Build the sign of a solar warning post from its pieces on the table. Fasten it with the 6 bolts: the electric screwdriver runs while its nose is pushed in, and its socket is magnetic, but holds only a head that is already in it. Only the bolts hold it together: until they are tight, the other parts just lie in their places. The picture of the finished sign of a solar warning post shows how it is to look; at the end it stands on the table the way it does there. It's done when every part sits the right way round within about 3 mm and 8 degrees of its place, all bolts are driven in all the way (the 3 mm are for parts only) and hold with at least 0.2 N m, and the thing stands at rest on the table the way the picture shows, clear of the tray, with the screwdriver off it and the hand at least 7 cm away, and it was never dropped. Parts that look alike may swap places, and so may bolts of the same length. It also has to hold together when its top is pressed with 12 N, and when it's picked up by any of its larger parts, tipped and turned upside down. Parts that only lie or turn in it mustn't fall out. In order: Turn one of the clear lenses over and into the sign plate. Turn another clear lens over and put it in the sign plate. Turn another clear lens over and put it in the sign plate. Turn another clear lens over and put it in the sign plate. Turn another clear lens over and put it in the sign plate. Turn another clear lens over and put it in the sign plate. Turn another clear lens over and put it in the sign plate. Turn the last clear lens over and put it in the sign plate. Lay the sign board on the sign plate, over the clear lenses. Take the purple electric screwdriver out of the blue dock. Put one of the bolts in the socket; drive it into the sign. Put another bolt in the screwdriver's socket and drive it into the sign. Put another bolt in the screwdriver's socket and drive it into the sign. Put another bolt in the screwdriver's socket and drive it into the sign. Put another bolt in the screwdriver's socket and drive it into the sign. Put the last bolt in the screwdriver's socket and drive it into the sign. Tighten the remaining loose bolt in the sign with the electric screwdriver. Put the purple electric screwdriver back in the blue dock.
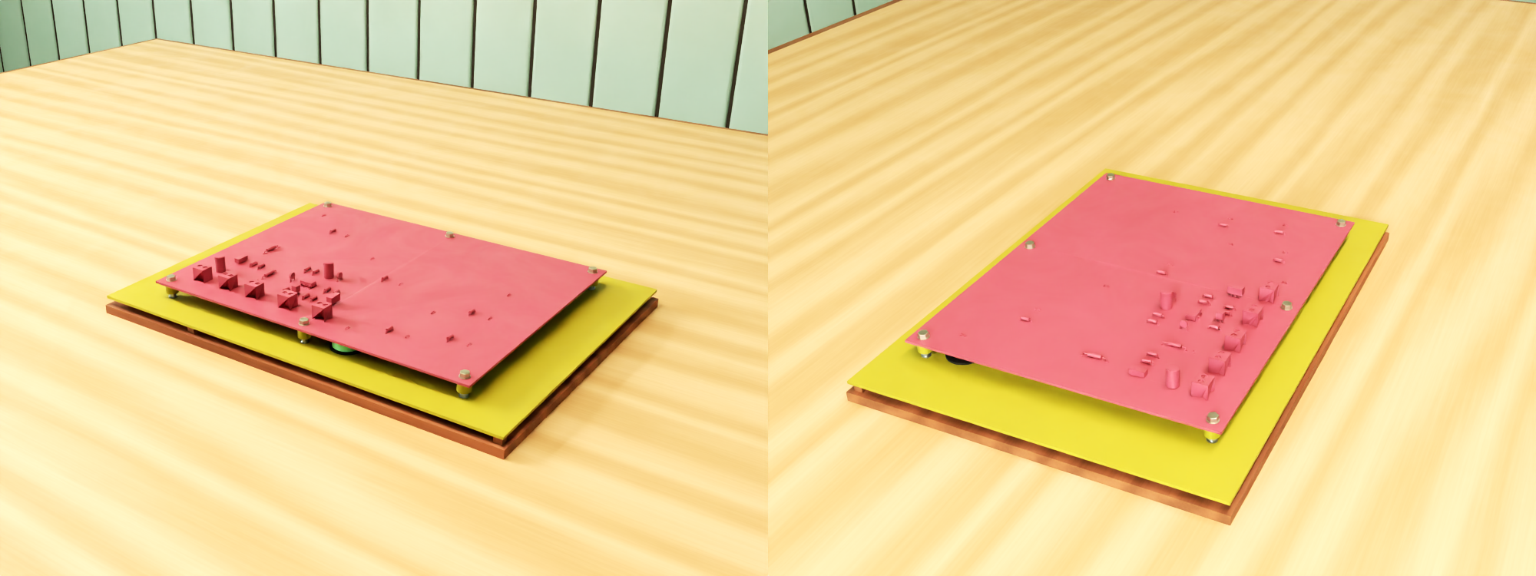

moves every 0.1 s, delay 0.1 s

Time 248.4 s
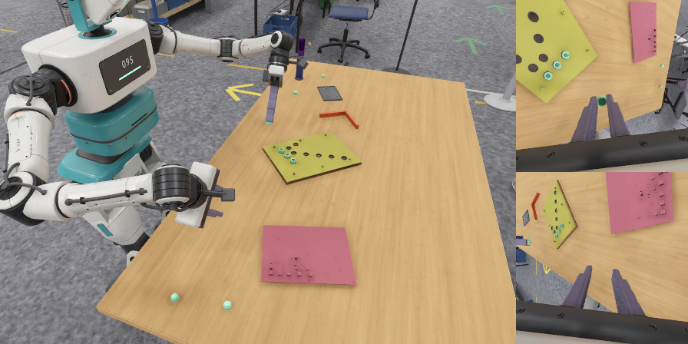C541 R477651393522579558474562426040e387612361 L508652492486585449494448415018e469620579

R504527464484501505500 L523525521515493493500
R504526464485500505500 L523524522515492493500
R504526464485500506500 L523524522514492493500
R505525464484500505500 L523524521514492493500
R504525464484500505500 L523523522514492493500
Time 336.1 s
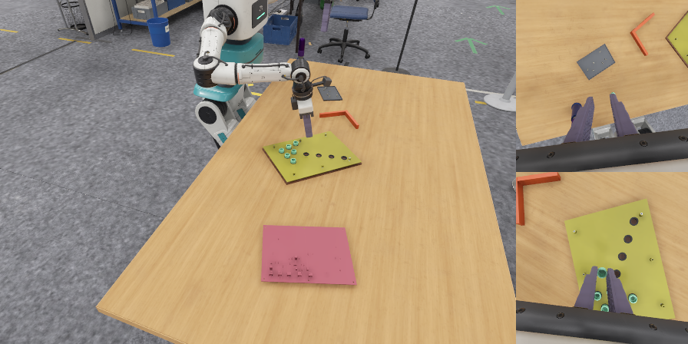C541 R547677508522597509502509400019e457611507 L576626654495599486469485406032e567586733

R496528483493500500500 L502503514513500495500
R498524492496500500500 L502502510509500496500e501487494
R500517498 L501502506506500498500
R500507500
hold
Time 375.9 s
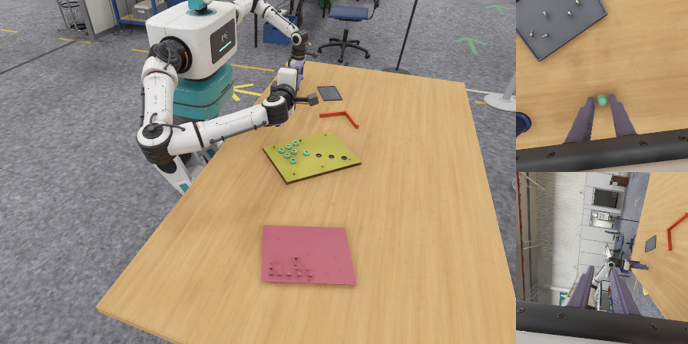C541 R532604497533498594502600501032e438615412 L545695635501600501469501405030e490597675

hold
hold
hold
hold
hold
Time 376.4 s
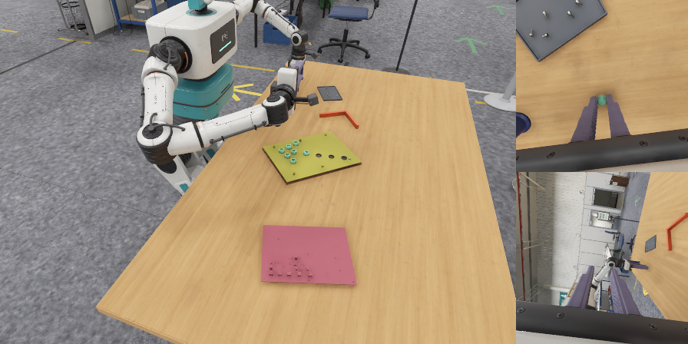C541 R532604497533498594502600501032e438615412 L545695635501600501469501405019e490597675

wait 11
R500500501 L500492500
R500500502e501505501 L500481499e492502502
R500500503 L499470493498500501500
R501500503e502506502 L499462484494500502500
R501500503 L497462472490500504500
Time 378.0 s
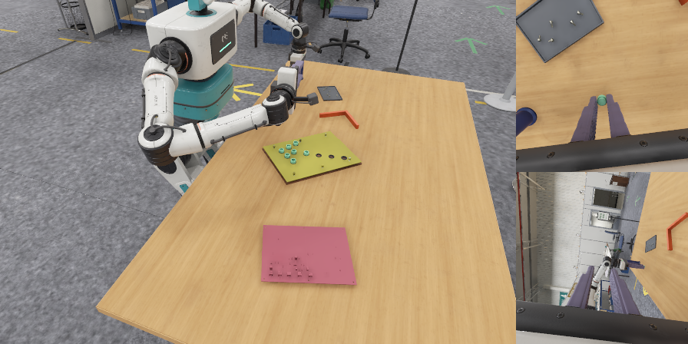C541 R533604498533498594502600501032e439617413 L545682631500600497469497405019e487597676

R501501503e502506502 L497468461487500505500
R502501504 L497472455485500506500
R502500504e503506502 L496473452484500506500
R501499505 L496473452483500506500
R501500505e503506503 L497473453483500506500
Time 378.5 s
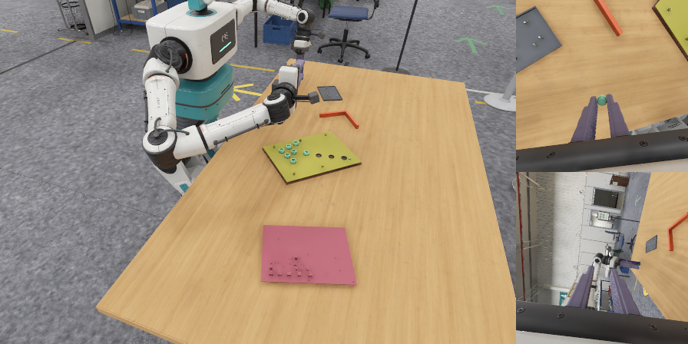C541 R533604500533498594502600501032e440620414 L543667609491596473470471409019e491597675

R502500506 L497474454483500506500
R502500506e504507503 L497473454483500505500
R502500506 L497472455483500505500
R502500506e505507503 L497472454483500505500
R502500507 L497473454484500506500
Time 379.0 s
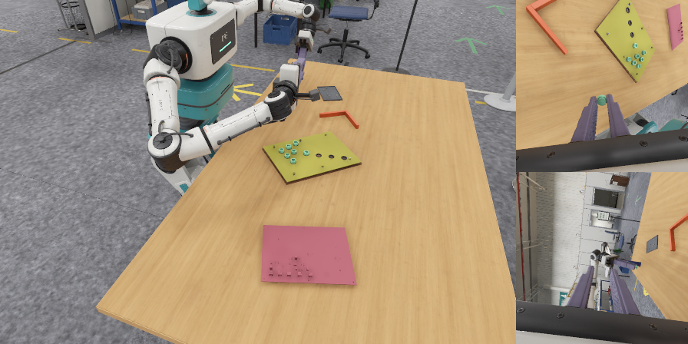C541 R534604504533498595502600501032e443624416 L541650580480579442475438425019e500597671

R502501507e504506504 L497472455484500506500
R502500506 L497472455483500505500
R502500505 L497472455483499505500
R502501505 L497471456483499506500
R502500505 L497471457483500506500e516500489
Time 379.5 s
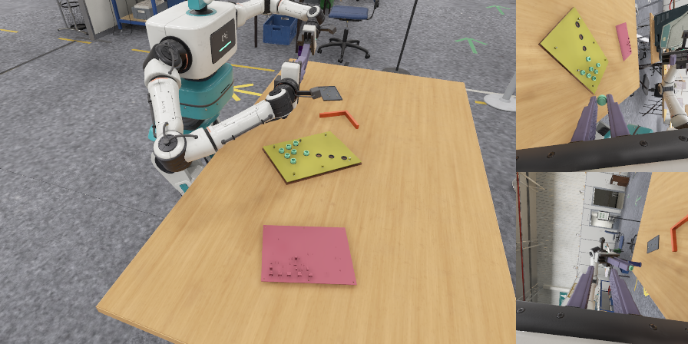C541 R536604507533498595502600501032e445626417 L539633555473554421484416448019e509598666

R502500505e504502501 L497471457484500505500
R502501504 L497471456484499505500e518504486
R502500503e503502500 L497471456483499505500
R501499503 L497471457483500505500
L498472458484500506500e520526478
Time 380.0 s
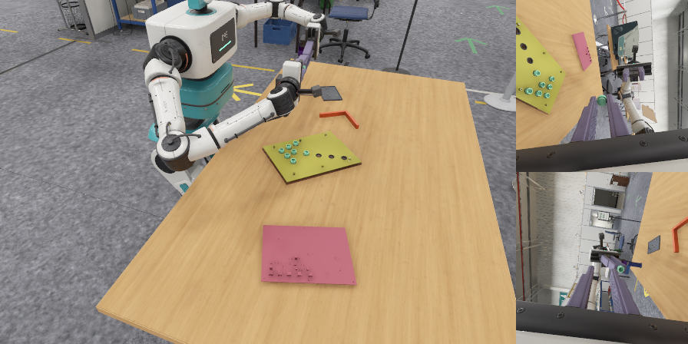C541 R536604510533498594501600501032e447626418 L537617530468524408493403477019e520602657

R501499502 L498471460484500505500e518532475
R500500502 L498477467486499504500e513531478
R500500502 L499483477490499503500e508524483
L499489487494499502500
hold
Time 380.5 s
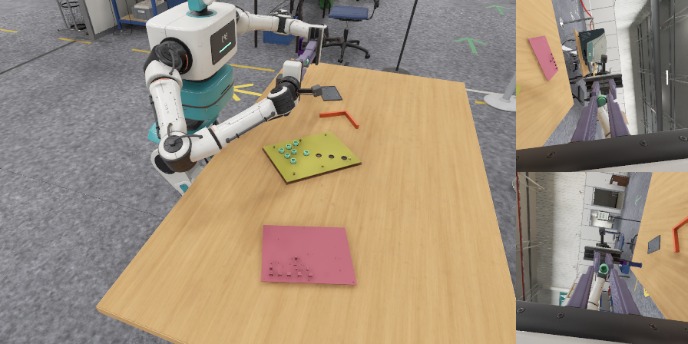C541 R537604510533498594502600501032e448627418 L536605515468502405500400497019e527615647

hold
hold
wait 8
R500500500500500500496
R502500504
R503499508
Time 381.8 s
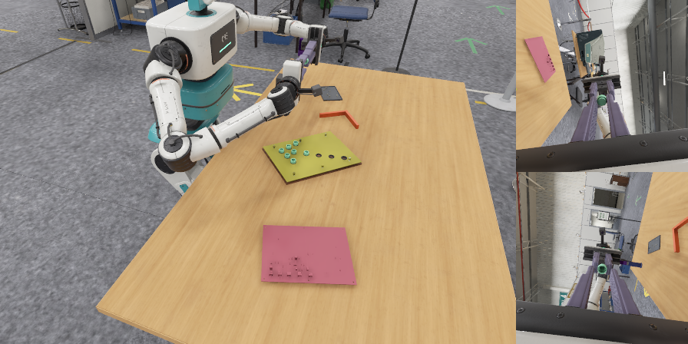C541 R537604511533498594502600501032e448627418 L536605514468501405501400498019e527616646

R504499509500500500506
R503500508
R502501505
R501500504
R501500502
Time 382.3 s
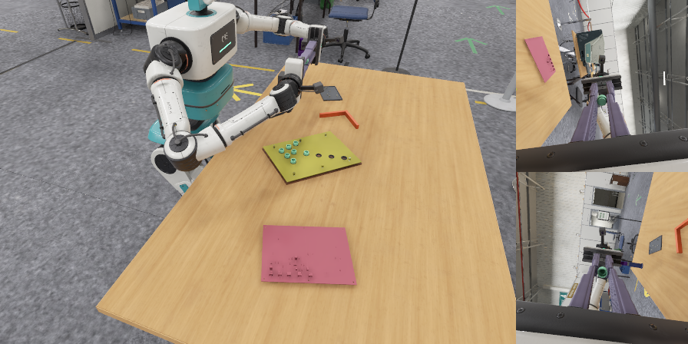C541 R538604515533498595502600501028e451627419 L536605514468501405501400498019e527616646

hold
R500500500500500500472
R500500500
hold
hold
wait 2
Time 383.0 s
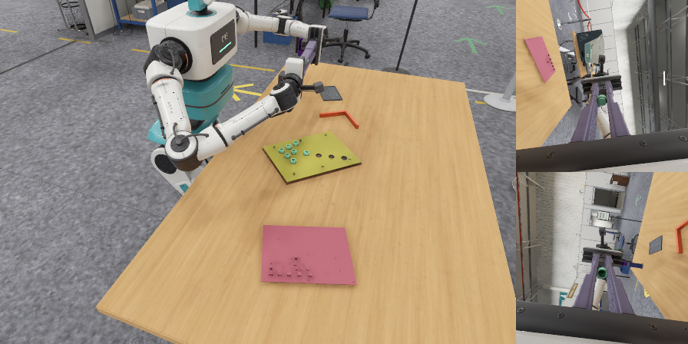C541 R539604515533498595502600501019e451627419 L536605514468501405501400498019e527616646

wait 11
L500500500500500500514
L500500500500500500513
hold
hold
hold
hold
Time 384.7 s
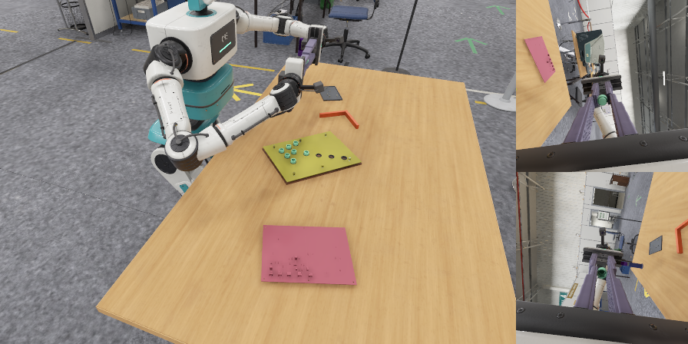C541 R539604515533498594502600501019e451627419 L536605514468501405501400498032e527616646

L500500500
hold
L500500501
R498503492498500500500 L503500508501500500500e496501504
R496507482496500500500 L506501518503500499500
R499516484491500501500 L506505524508500497500
R505526492485499501500 L505507524513500496500
R508531497482498501500 L505509523515501495500
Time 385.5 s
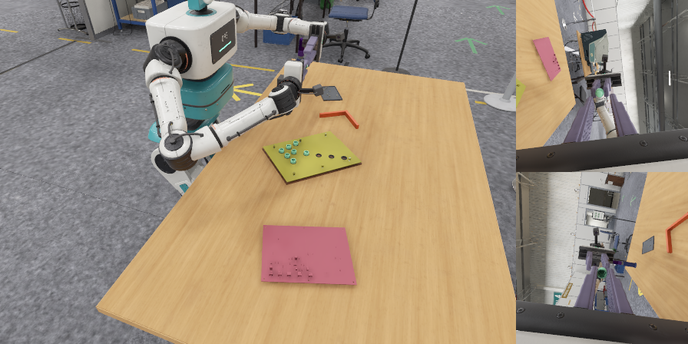C541 R538608510533505594501600494019e448625418 L538606521469508405499400492032e524613650

R509532499481499501500 L504510521516501495500
R509532499481499501500 L504510520517500494500
R509532498481499501500 L504510520517500494500
R509531497481499501500 L504510520517500495500
R508531497481499501500e516485503 L504510521517500495500
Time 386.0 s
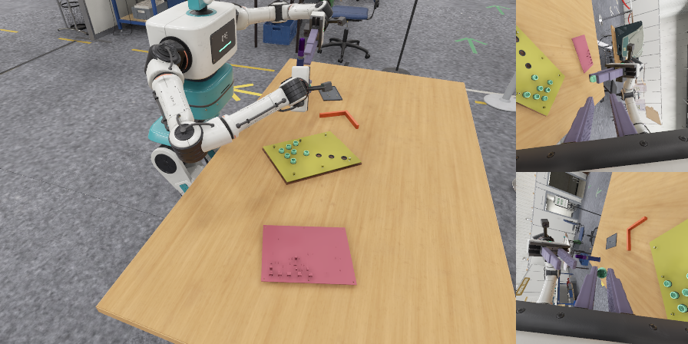C541 R543627509529541586500590457019e458617419 L541612534471542414488409459032e523602655

R508531497481499501500 L504509522517500494500
R509531496481499501500 L504508522517500494500
R509530496482499501500 L504508522517501494500
R509530496482499500500 L504509522517501495500
R509530496481499500500 L504509522516500495500
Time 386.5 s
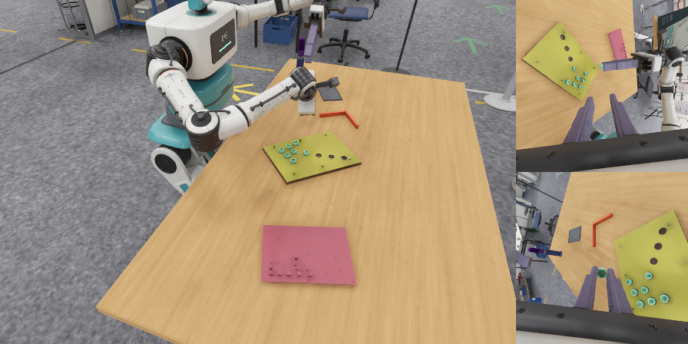C541 R548645507526570567500569428019e468611423 L543618547477571433478429433032e524595653

R509530495481499501500 L504508522516500494500
R508529495481499501500 L504508523517500494500
R508528495481499501500 L505508522517500495500e505487493
R509528495482499500500 L505507522517500495500
R509528495482499500500 L505507524517500494500
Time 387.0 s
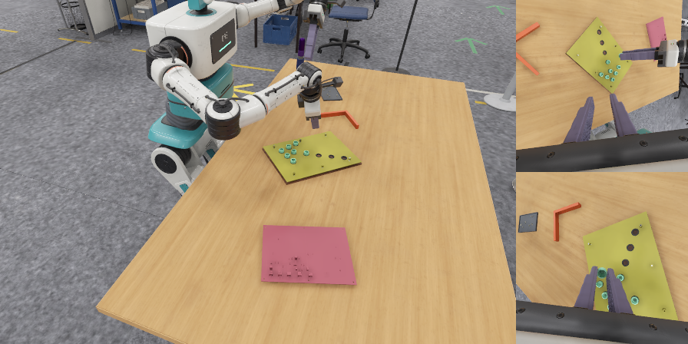C541 R552661505523588541501542409019e478608429 L545622558485588456473453416032e526591651

R508528495481499501500e522493522 L505507524517501494500
R508527495481499501500 L505506524517500494500
R507529496484499500500 L505506523517500495500
R506531497487499500500 L504506522516500495500
R504530498492500500500 L504504518513500496500
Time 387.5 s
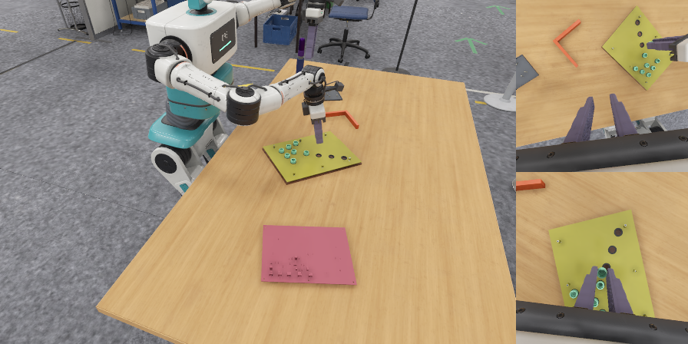C541 R557679502521597507503507400019e491607444 L549626573496599490469489405032e529585646

R501525500 L503502513509500497500e500491497
R500515500 L502501507505500498500
R500504500500500500500
R500500500
hold
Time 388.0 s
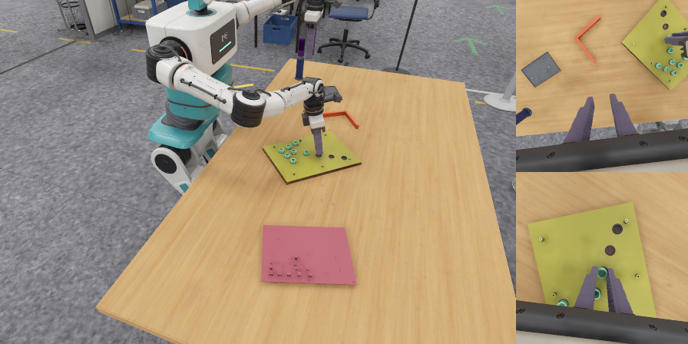C541 R558688502521598502503502400019e492611446 L550627578501600501469501405032e529583646

hold
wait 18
R499502499
R499504498
R499504498e500498499
R499503499
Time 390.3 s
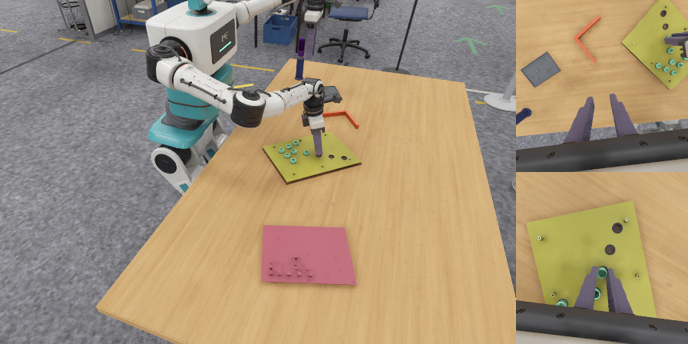C541 R558689501521598502503502400019e492611446 L550627578500600501469501405032e529583646

hold
R499501500
R499501500
hold
R498502500
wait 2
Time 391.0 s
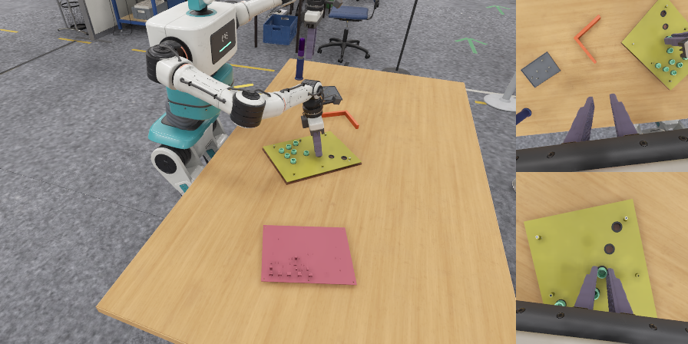C541 R557690501522598502503502400019e491611445 L550627578500600501469501405032e529583645

R498503500
R499504500499500506500
R500504500499500513500
R500503500500500515500
R500502500500500512500
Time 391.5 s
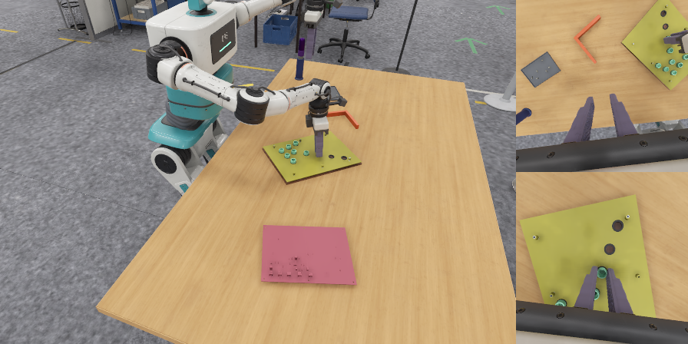C541 R558691501507600502502502400019e495611452 L550627578500600501469501405032e529583645

R500502500500499507500
hold
hold
L500500500
hold
hold
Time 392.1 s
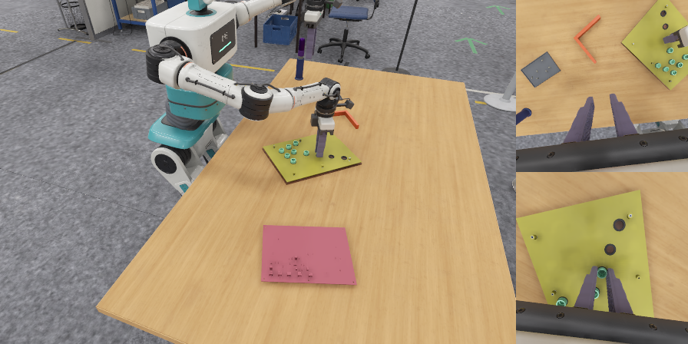C541 R558691501501600502503502400019e497611455 L550627578500600501469501405032e529583645

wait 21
R500501500500500500515
R500501500500500500506
hold
hold
hold
hold
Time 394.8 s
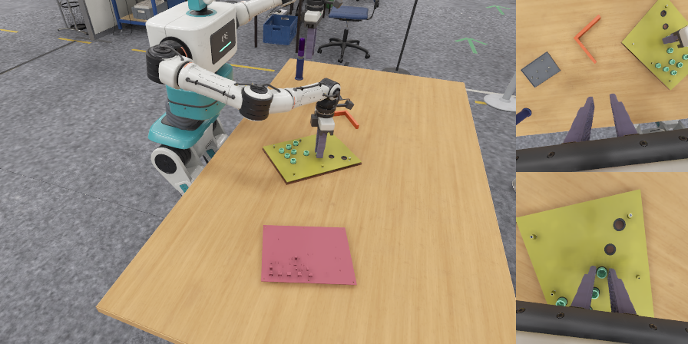C541 R558691501501600502503502400025e497611455 L550627578500600501469501405032e529583646

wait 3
R500490500
R500478499500500500489
R497471488
R493469474500501500500
R489478461e484485469
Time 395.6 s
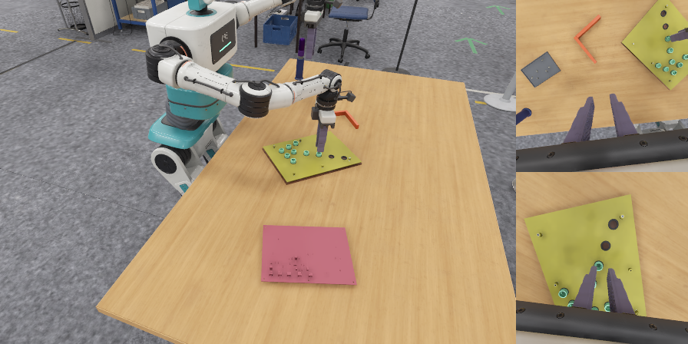C541 R557681497501600502503502400014e496608452 L550627578500600501469501405032e529583646

R486491453500501501500
R486499450
R486501450
R486500450500501500500
R486500450e474497474
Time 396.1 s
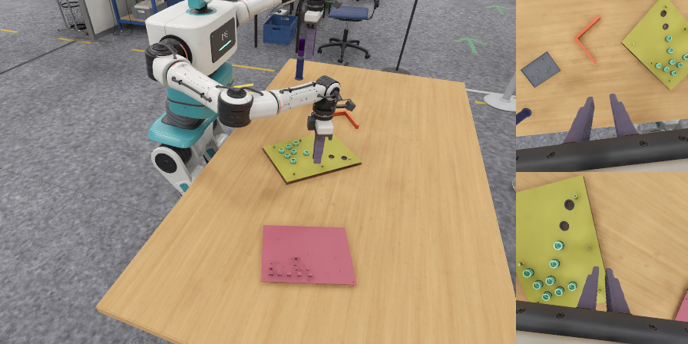C541 R549677468501600502501502400014e481604431 L550627578500600501469501405032e529582646

R486501449
R486500449499501501500
R486500450
R486500450
R486499450500501500500e478496486
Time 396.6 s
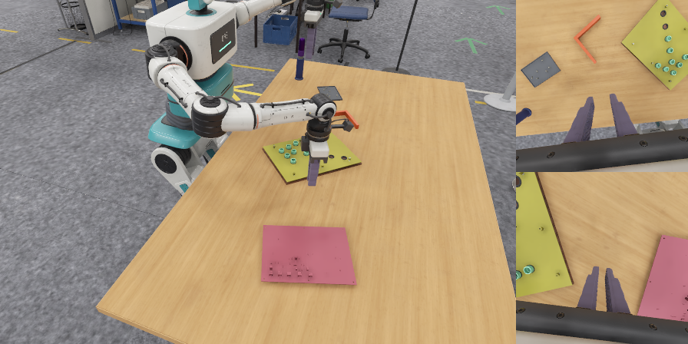C541 R541677440501600502500502400014e467603420 L550627578500600501469501405032e529583646

R486499450 Le500500500
R487499450499501500500
R488500451
R487502451500501500500
R486500450500501500500
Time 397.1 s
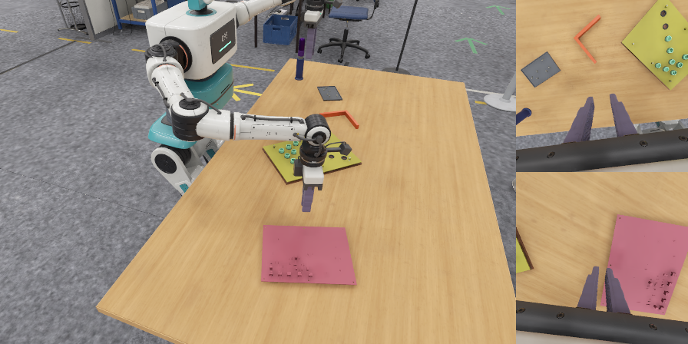C541 R533677412501600502498502400014e457602415 L550627578500600501469501405032e529583646

R486500449499501500500
R487500450499501500500
R488505456
R490512464
R494518477
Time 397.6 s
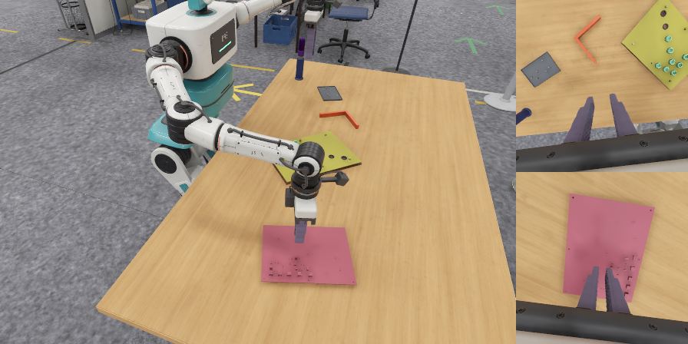C541 R526680387501600503497503400014e457604415 L550627578500600501469501405032e529583646

R498521491
R500515498
hold
R500501500
hold
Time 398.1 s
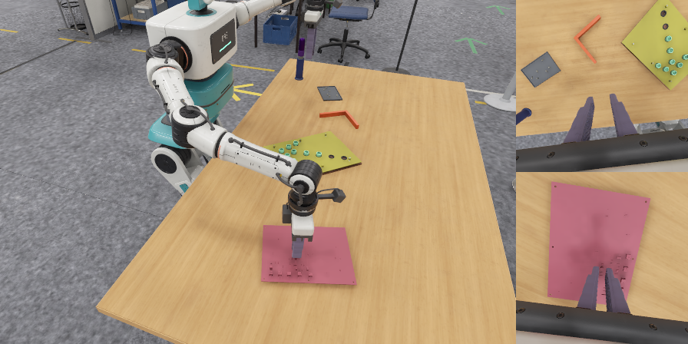C541 R525686384501600502497502400014e458606416 L550627578500600501469501405032e529583646

hold
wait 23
R500502500
R500508500
R500513500
R501512500
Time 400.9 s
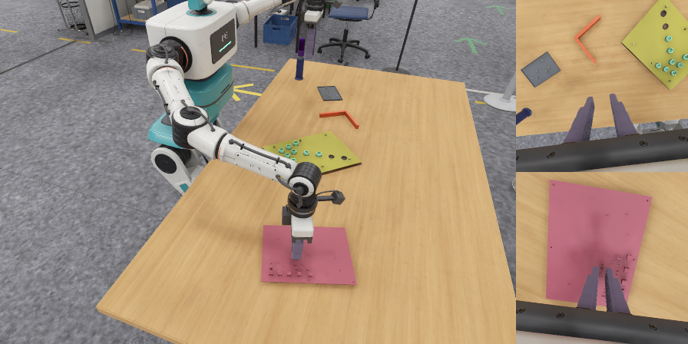C541 R525689384501600502497502400014e458608417 L550627578500600501469501405032e529583646

R501507500
R500504500
R500503500
hold
hold
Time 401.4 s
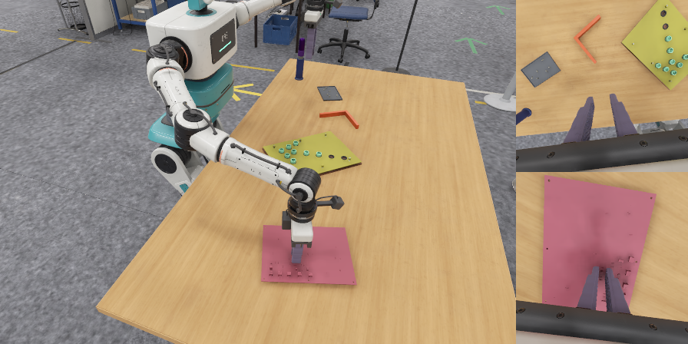C541 R526692384501600502497502400014e459609417 L550627578500600501469501405032e529583646

R500500500500501500487
hold
hold
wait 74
R500498500
R500488500e497491497
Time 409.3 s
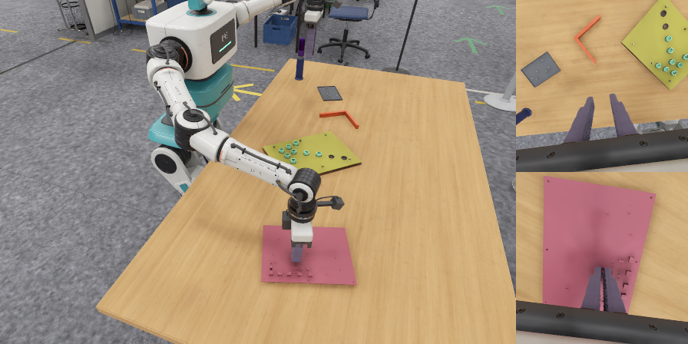C541 R526692384501600502496502400006e459609417 L550627578500600501469501405032e529583646

R500475501500499500500
R501464504500496500500
R502461509500492500500
R504475516501488500500
R505492521501484500500
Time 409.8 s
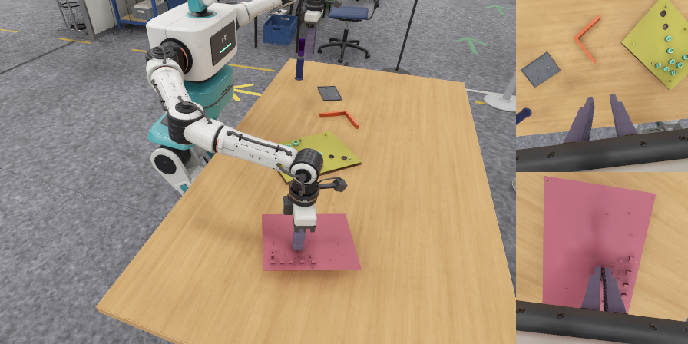C541 R526676387501600501505501400006e456602415 L550627578500600501469501405032e529584645

R505499523500482500500
R505500523500482500500
R505500523501482500500
R506500523501482500500
R506500523500482500500e503497501
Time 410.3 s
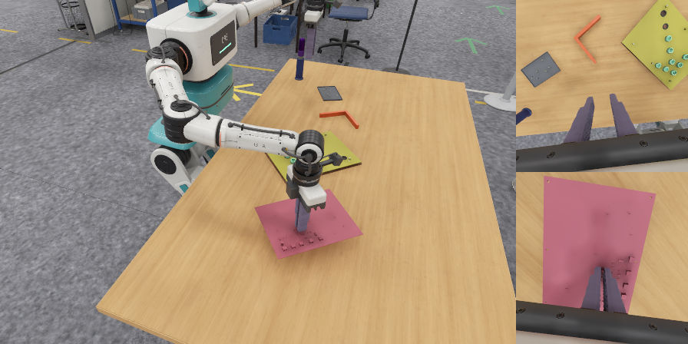C541 R529675400500600502539501408006e455602414 L550627578500600501469501405032e529584645

R505500523500482500500
R505500523501482500500
R505500523501481500500
R506499523500482500500
R505499523500482500500
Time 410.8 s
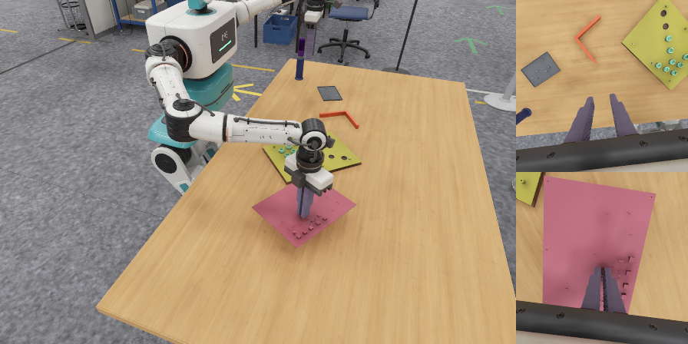C541 R531675413500600502569501428006e456601415 L550627578500600501469501405032e529583646

R505499523500482500500
R505499523501482500500
R505500523501482500500
R505500523500482500500e507497503
R505499523500482500500
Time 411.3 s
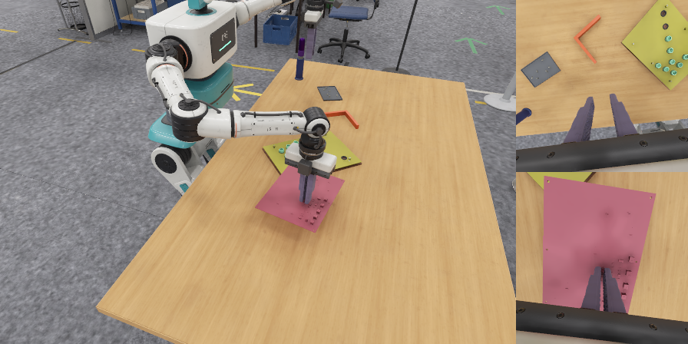C541 R534675426499600502590501456006e460601416 L550627578500600501469501405032e529582646

R505499523500482500500
R505500523500482500500
R505500523501482500500
R505500523501482500500
R505499523500482500500
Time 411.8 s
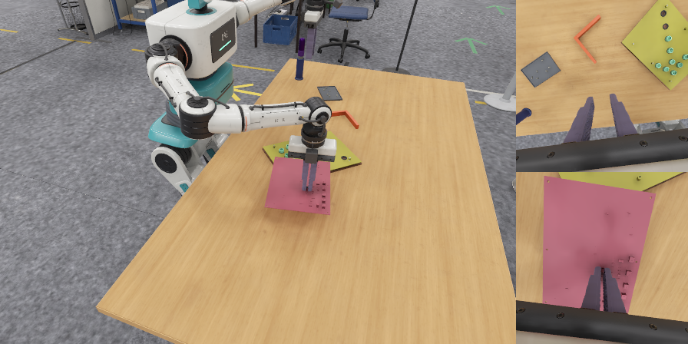C541 R536675437499600501599501487006e463602418 L550627578500600501469501405032e529582646

R505499523500482500500
R506499523500482500500
R506499524500482500500e512497507
R506499523500482500500
R505499523501482500500
